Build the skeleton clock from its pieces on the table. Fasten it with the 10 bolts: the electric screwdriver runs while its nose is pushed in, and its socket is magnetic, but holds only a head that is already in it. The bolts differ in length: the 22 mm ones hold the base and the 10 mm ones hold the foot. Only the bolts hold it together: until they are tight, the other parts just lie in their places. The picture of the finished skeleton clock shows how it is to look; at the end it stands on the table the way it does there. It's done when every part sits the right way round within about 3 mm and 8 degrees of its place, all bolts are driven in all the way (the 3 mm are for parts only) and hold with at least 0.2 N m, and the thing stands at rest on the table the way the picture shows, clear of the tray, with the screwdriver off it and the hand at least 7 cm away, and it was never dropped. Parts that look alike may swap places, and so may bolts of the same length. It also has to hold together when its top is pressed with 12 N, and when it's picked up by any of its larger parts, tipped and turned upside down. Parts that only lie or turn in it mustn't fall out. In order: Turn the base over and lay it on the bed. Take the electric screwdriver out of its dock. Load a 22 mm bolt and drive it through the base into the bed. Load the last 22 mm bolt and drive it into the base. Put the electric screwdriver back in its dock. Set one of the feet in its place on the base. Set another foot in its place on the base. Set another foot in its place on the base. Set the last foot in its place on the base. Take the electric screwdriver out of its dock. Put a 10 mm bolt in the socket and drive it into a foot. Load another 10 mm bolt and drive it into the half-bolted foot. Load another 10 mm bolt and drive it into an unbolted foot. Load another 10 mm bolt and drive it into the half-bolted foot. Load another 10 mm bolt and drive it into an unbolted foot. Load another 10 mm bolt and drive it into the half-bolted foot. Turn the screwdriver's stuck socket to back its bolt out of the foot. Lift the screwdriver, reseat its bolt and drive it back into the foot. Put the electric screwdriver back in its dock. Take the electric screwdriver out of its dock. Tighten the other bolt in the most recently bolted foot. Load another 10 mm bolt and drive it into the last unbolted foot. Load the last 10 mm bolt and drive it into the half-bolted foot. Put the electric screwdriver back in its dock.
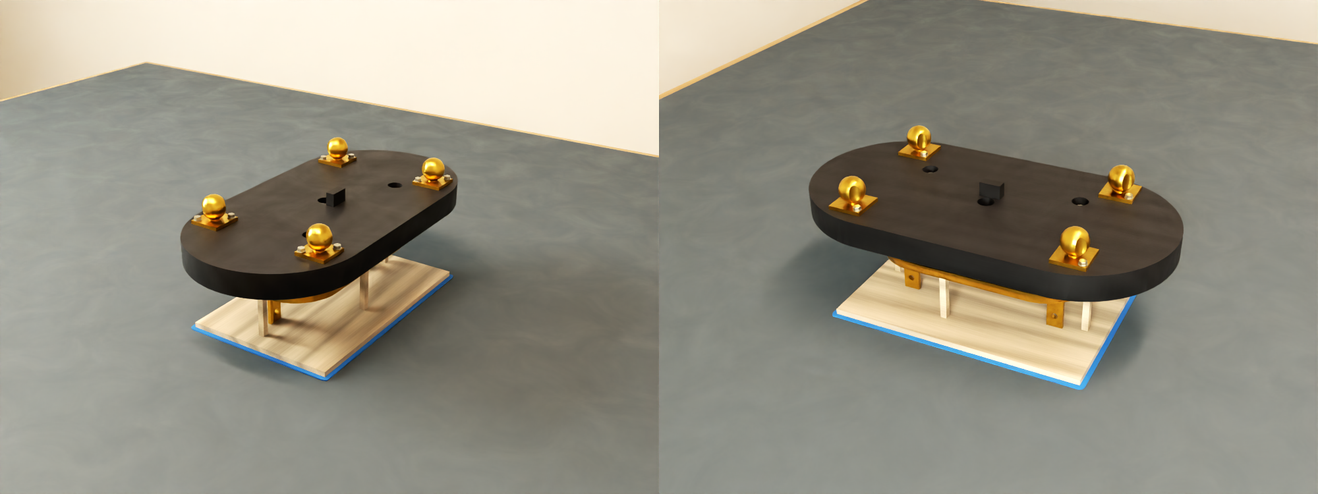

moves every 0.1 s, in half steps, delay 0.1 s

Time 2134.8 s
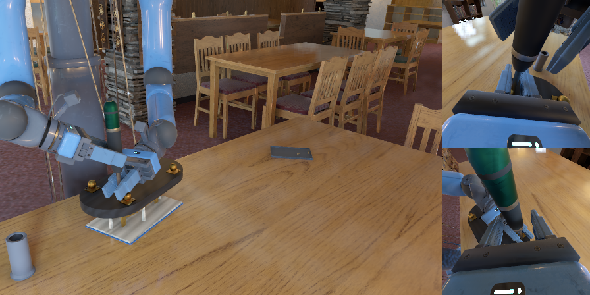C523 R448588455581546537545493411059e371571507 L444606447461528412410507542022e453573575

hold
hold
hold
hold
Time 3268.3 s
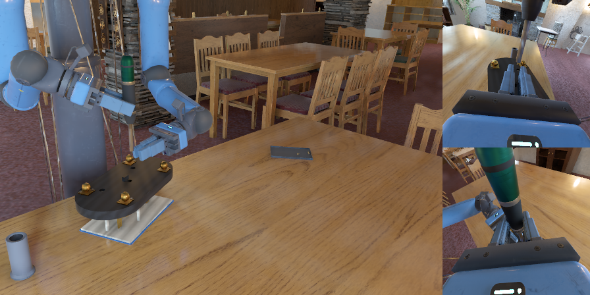C523 R451568480590541515517500401030e359574533 L452598482436514424423499564013e449574593

L498500498
L495502495
L493502493
L491500493500500500503
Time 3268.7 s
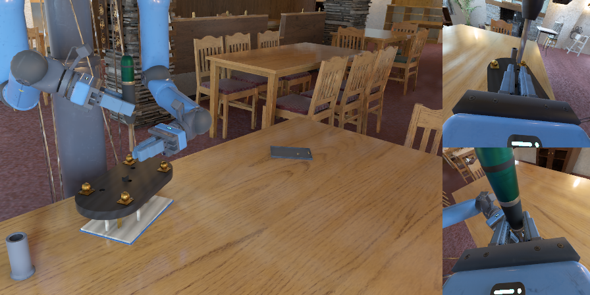C523 R451568480590541515517500401030e359574533 L451598481436514424423499564013e449574593

L491500493
L493500495500500500497
L495498495
L495498495
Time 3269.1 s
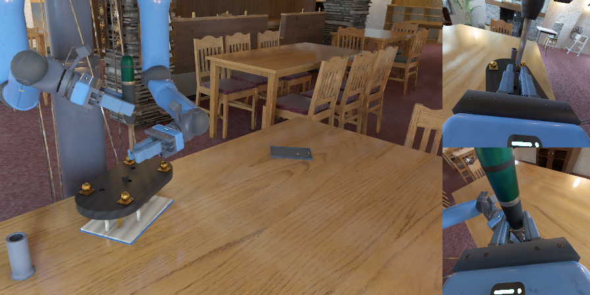C523 R451568480590541515517500401030e359574533 L449598480436514424423499564016e449574593

L495498497
hold
hold
hold
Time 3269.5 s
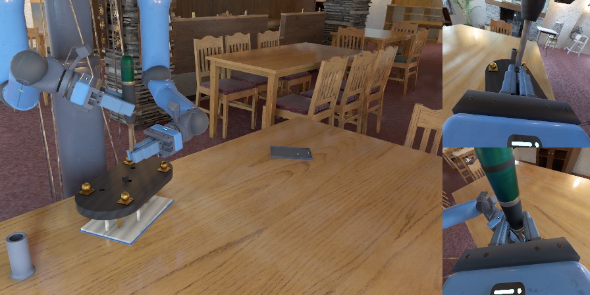C523 R451568480590541515517500401030e359574533 L449598479436514424423499564010e449574593

hold
hold
hold
hold
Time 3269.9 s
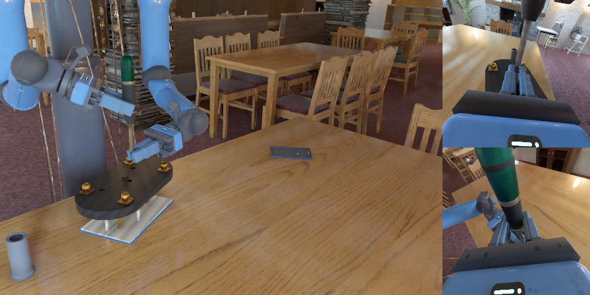C523 R451568480590541515517500401030e359574533 L449598479436514424423499564010e449574593

hold
hold
hold
hold
hold
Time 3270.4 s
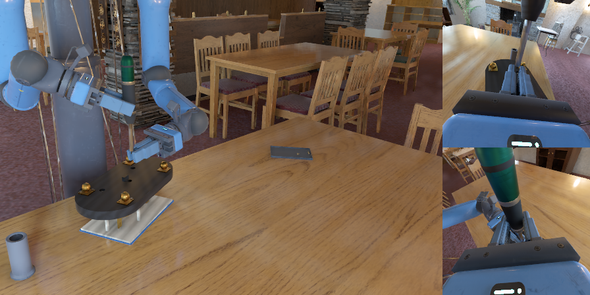C523 R451568480590541515517500401030e359574533 L449598479436514424423499564010e449574593

hold
hold
hold
hold
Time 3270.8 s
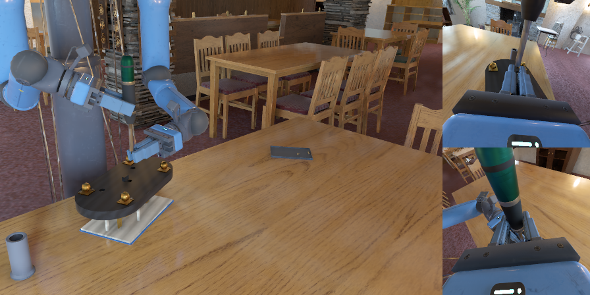C523 R451568480590541515517500401030e359574533 L449598479436514424423499564010e449574593

hold
hold
hold
hold
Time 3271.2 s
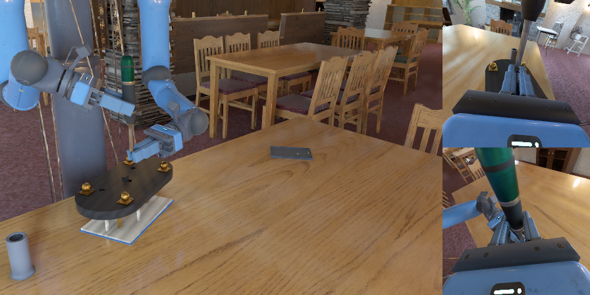C523 R451568480590541515517500401030e359574533 L449598479436514424423499564010e449574593

hold
hold
hold
hold
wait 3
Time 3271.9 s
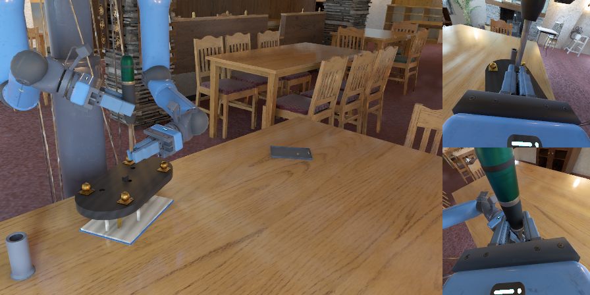C523 R451568480590541515517500401030e359574533 L449598479436514424423499564010e449574593

hold
hold
hold
hold
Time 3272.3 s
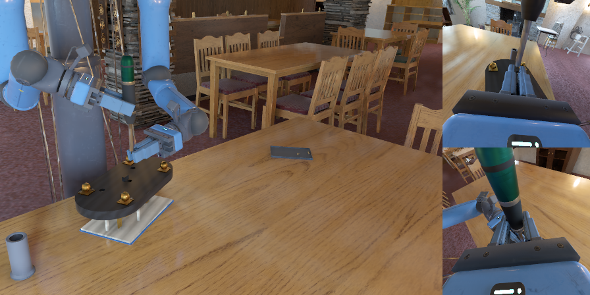C523 R451568480590541515517500401030e359574533 L449598479436514424423499564010e449574593

hold
hold
hold
hold
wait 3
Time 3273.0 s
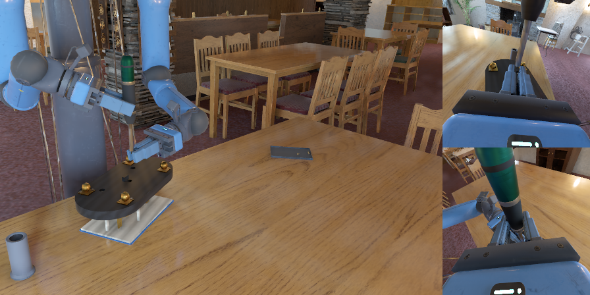C523 R451568480590541515517500401030e359574533 L449598479436514424423499564010e449574593

hold
hold
hold
hold
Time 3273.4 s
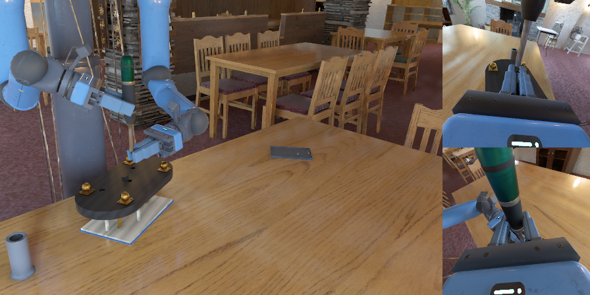C523 R451568480590541515517500401030e359574533 L449598479436514424423499564010e449574593

hold
hold
hold
hold
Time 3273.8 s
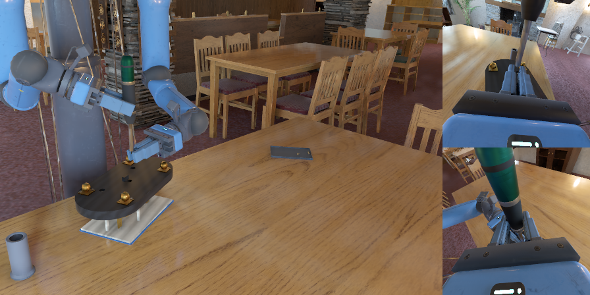C523 R451568480590541515517500401030e359574533 L449598479436514424423499564010e449574593

hold
hold
hold
hold
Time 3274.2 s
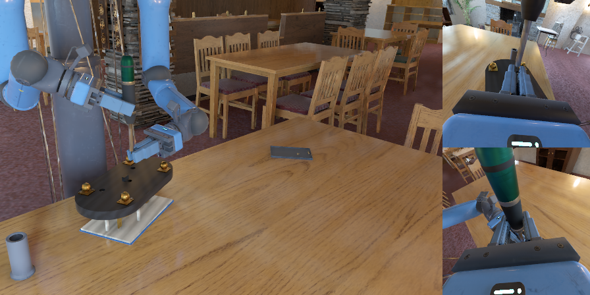C523 R451568480590541515517500401030e359574533 L449598479436514424423499564010e449574593

hold
hold
L498500500500500500490
hold
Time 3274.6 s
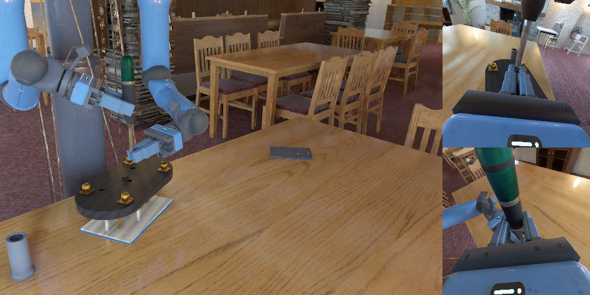C523 R451568480590541515517500401030e359574533 L449598479436514424423499564010e449574593

hold
hold
hold
L502496502
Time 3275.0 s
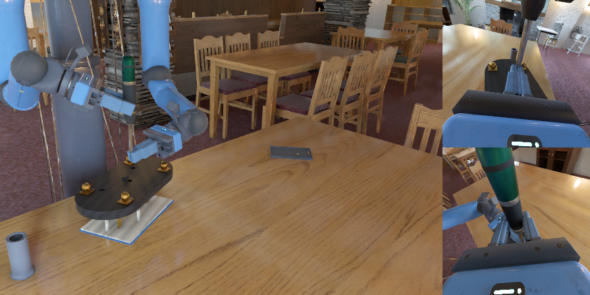C523 R451567480591540515517500401029e359574533 L448598479436515425424499565002e449574592

hold
L500498500
hold
hold
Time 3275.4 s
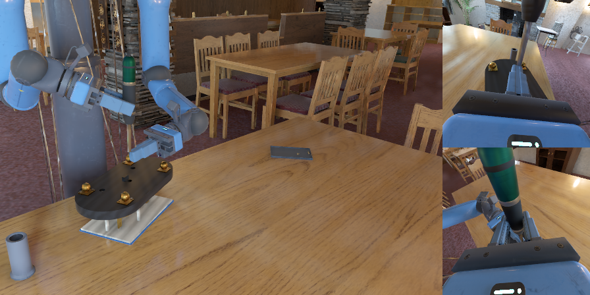C523 R451567480590541515517500401030e359574533 L449598479436515424424499564000e449574593

hold
hold
hold
hold
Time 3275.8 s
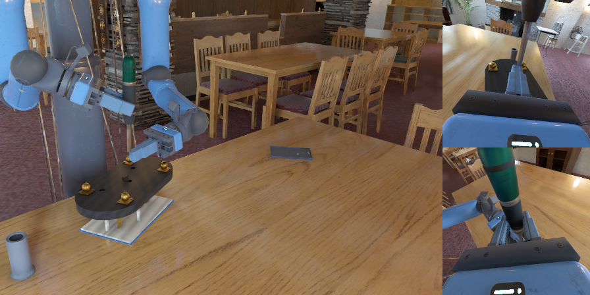C523 R451567480590541515517500401030e359574533 L449598479436515424423499564000e449574593

hold
hold
hold
hold
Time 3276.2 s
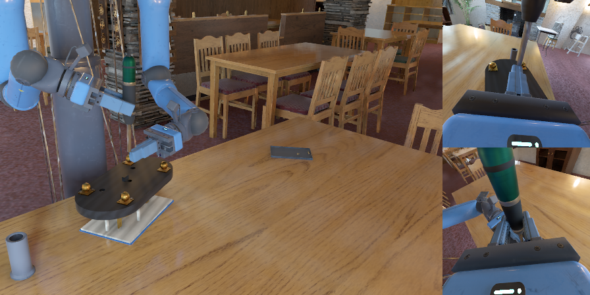C523 R451567480590541515517500401030e359574533 L449598479436515424423499564000e449574593

hold
hold
hold
hold
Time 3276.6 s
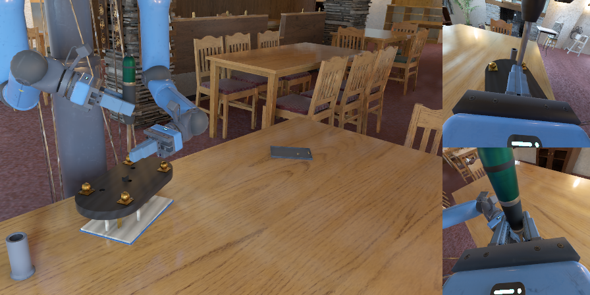C523 R451567480590541515517500401030e359574533 L449598479436515424423499564000e449574593

hold
hold
hold
hold
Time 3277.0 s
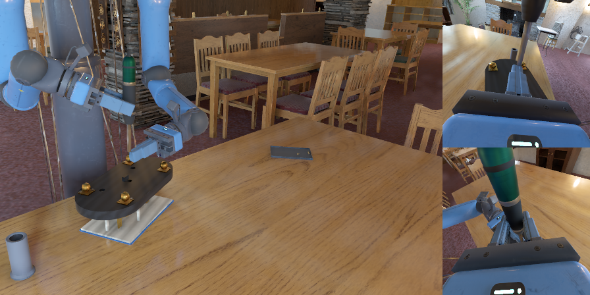C523 R451567480590541515517500401030e359574533 L449598479436515424423499564000e449574593

hold
hold
hold
hold
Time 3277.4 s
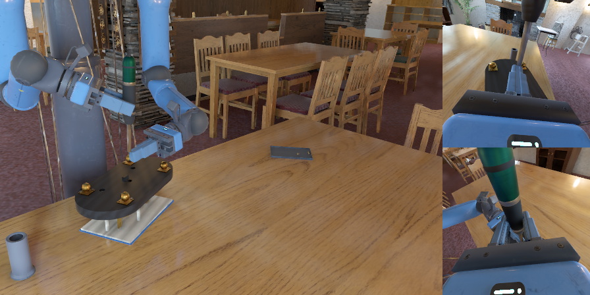C523 R451567480590541515517500401030e359574533 L449598479436515424423499564000e449574593

hold
hold
hold
hold
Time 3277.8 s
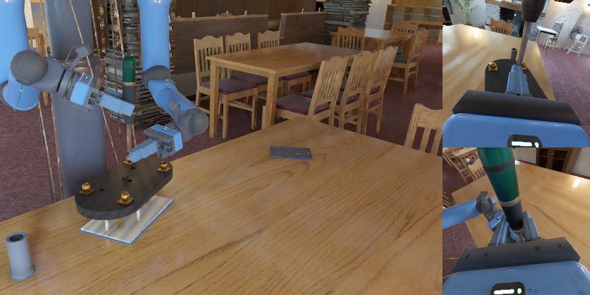C523 R451567480590541515517500401030e359574533 L449598479436515424423499564000e449574593

hold
hold
hold
hold
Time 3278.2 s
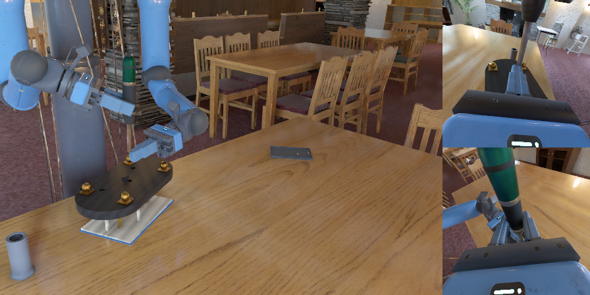C523 R451567480590541515517500401030e359574533 L449598479436515424423499564000e449574593

hold
hold
hold
hold
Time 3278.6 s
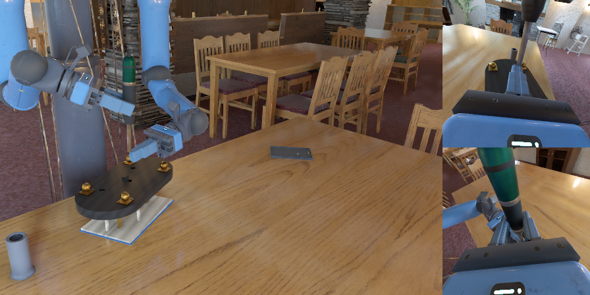C523 R451567480590541515517500401030e359574533 L449598479436515424423499564000e449574593

hold
hold
hold
hold
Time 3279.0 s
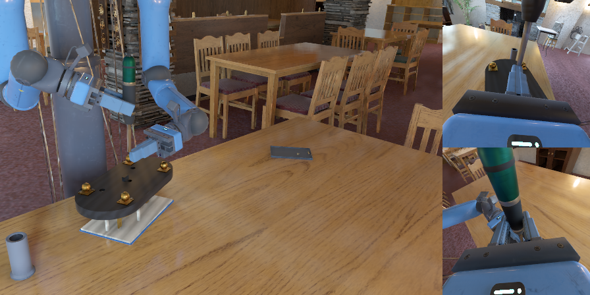C523 R451567480590541515517500401030e359574533 L449598479436515424423499564000e449574593

hold
hold
hold
hold
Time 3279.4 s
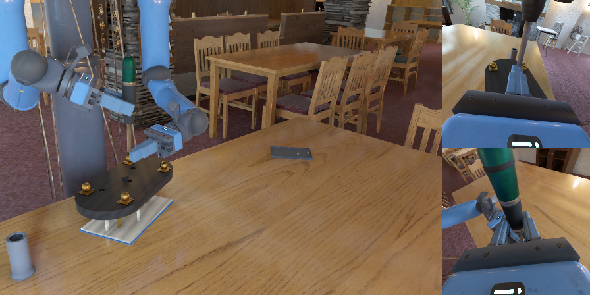C523 R451567480590541515517500401030e359574533 L449598479436515424423499564000e449574593

hold
hold
hold
hold
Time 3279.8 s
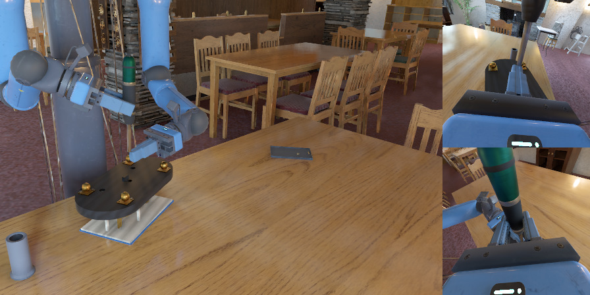C523 R451567480590541515517500401030e359574533 L449598479436515424423499564000e449574593

hold
hold
hold
hold
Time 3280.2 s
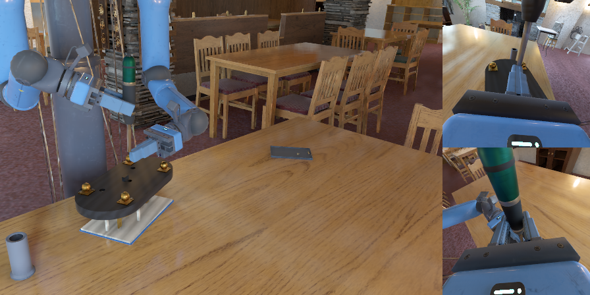C523 R451567480590541515517500401030e359574533 L449598479436515424423499564000e449574593

hold
hold
hold
hold
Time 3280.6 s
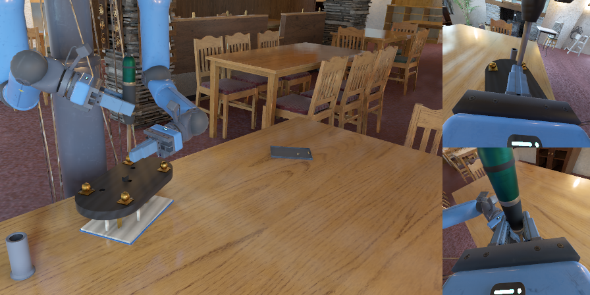C523 R451567480590541515517500401030e359574533 L449598479436515424423499564000e449574593

hold
hold
hold
hold
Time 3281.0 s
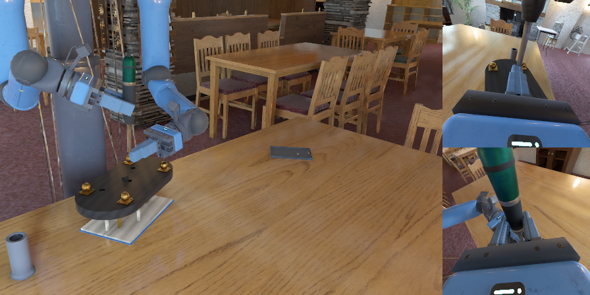C523 R451567480590541515517500401030e359574533 L449598479436515424423499564000e449574593

hold
hold
hold
hold
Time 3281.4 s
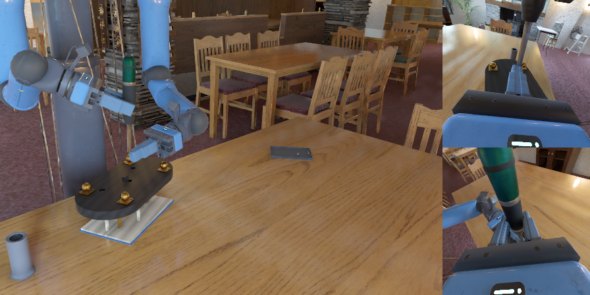C523 R451567480590541515517500401030e359574533 L449598479436515424423499564000e449574593

hold
hold
hold
hold
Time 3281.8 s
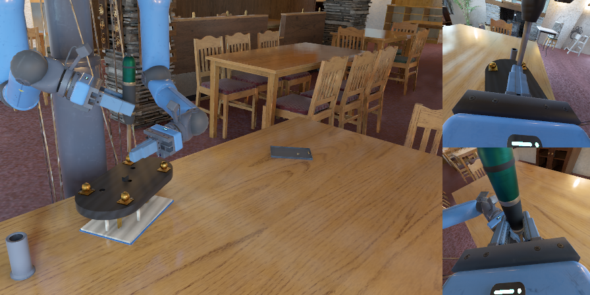C523 R451567480590541515517500401030e359574533 L449598479436515424423499564000e449574593

hold
hold
hold
hold
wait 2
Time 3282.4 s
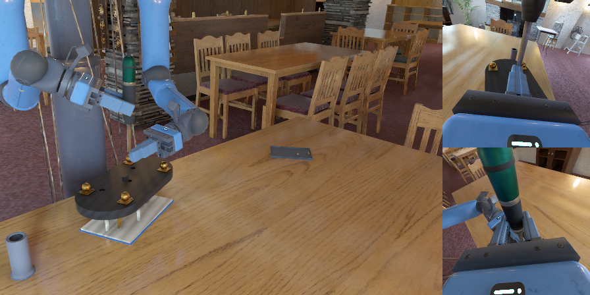C523 R451567480590541515517500401030e359574533 L449598479436515424423499564000e449574593

hold
hold
hold
hold
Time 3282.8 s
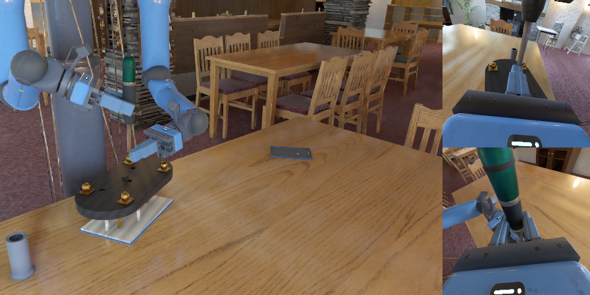C523 R451567480590541515517500401030e359574533 L449598479436515424423499564000e449574593

hold
hold
hold
hold
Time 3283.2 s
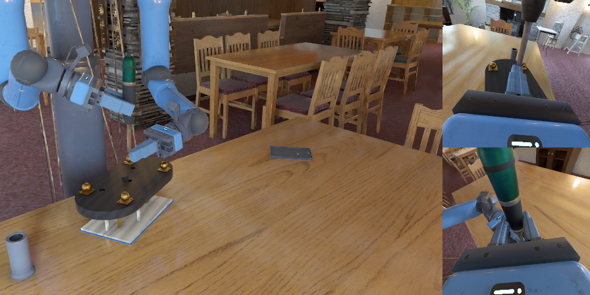C523 R451567480590541515517500401030e359574533 L449598479436515424423499564000e449574593

hold
L502500502
L503502504500500500514
L502502502500500500512
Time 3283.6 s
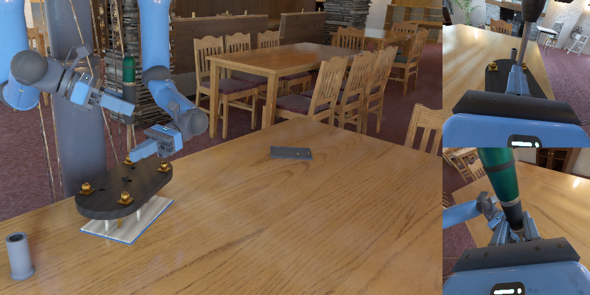C523 R451568480590541515517500401030e359574533 L449598479436515424423499564000e449574593

hold
R500496500
hold
hold
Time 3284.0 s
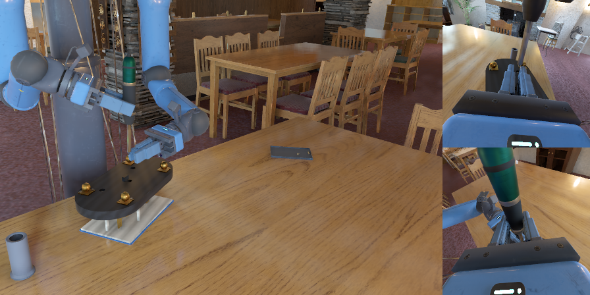C523 R451568480590541515517500401030e359574533 L449598480436515424423499564012e449574592

hold
hold
hold
hold
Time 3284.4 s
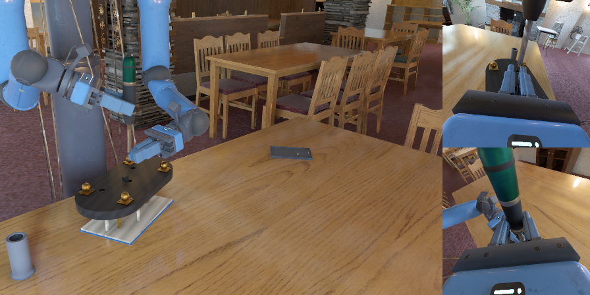C523 R451567480590541515517500401030e359574533 L449598480436515424423499564012e449574592

hold
hold
hold
hold
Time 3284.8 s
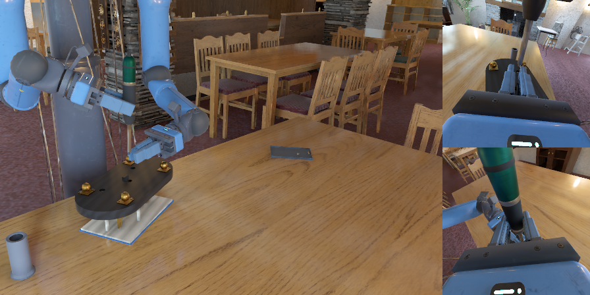C523 R451567480590541515517500401030e359574533 L449598480436515424423499564012e449574593

hold
hold
hold
hold
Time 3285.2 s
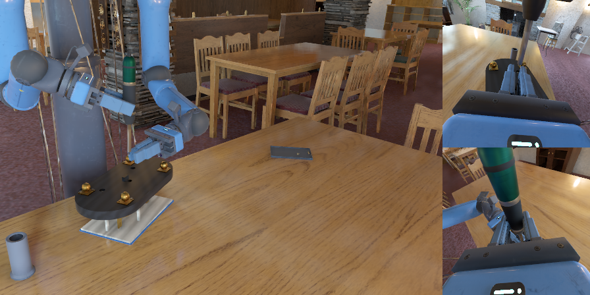C523 R451567480590541515517500401030e359574533 L449598480436515424423499564012e449574593

hold
hold
hold
hold
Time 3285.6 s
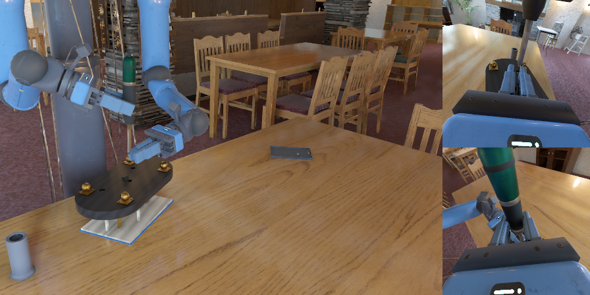C523 R451567480590541515517500401030e359574533 L449598480436515424423499564012e449574593

hold
hold
hold
hold
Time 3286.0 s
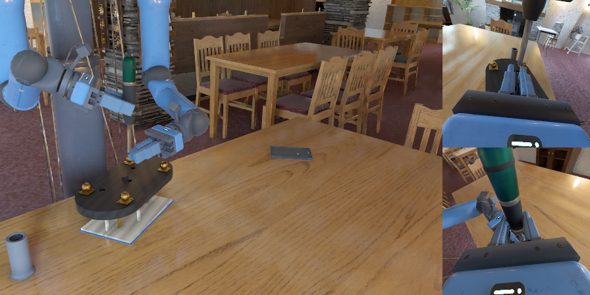C523 R451567480590541515517500401030e359574533 L449598480436515424423499564012e449574593

hold
hold
hold
hold
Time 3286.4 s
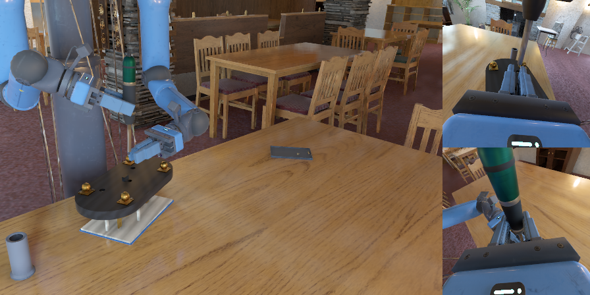C523 R451567480590541515517500401030e359574533 L449598480436515424423499564012e449574593

hold
hold
hold
hold
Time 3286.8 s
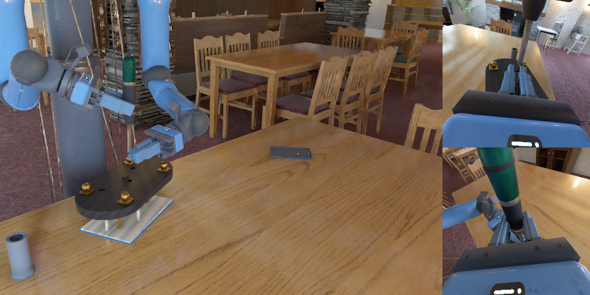C523 R451567480590541515517500401030e359574533 L449598480436515424423499564012e449574593

hold
hold
hold
hold
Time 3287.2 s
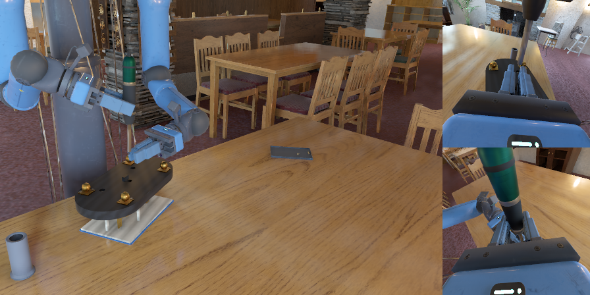C523 R451567480590541515517500401030e359574533 L449598480436515424423499564012e449574593

hold
hold
hold
hold
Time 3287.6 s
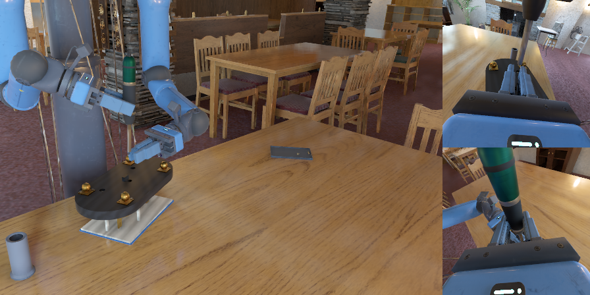C523 R451567480590541515517500401030e359574533 L449598480436515424423499564012e449574593

hold
hold
hold
hold
